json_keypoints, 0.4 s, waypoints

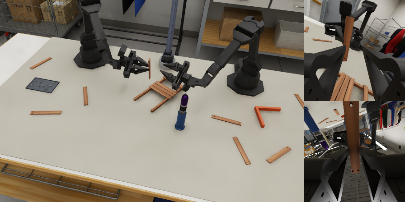R 293 -61 179, 0 100 -1, -97 0 26, 20. L 292 19 185, -28 -96 3, -88 26 39, 34. Camera 1261 138 887, -72 -12 -69, -21 98 4
{"right": {"points": [293.3, -180.8, 180.2, 311.9, -60.8, 173.6, 273.8, -60.8, 183.9]}, "left": {"points": [324.8, 134.7, 181.3, 267.9, 26.6, 195.0, 315.5, 12.3, 174.0]}}

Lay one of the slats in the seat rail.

{"right": {"points": [293.4, -180.9, 180.3, 309.7, -60.9, 174.0, 275.7, -60.9, 183.3]}, "left": {"points": [292.0, 125.7, 158.8, 257.0, 8.2, 168.1, 308.7, 4.0, 153.3]}}
